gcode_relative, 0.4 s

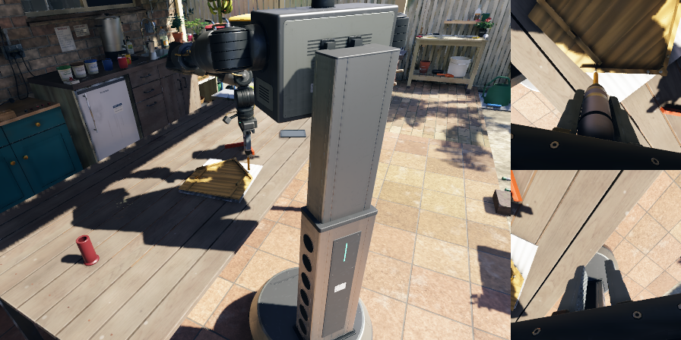R 451 -171 237, 0 0 -100, 0 -100 0, 25. L 383 119 175, 0 -1 -100, 99 -13 0, 32. Base. Camera -753 518 767, 80 -30 -51, -38 -93 -4

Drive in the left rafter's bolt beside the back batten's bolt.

T2 G91 G1 X-2.4 Y2.7 Z-4.0 A0.0 B0.0 C0.0 S0.2
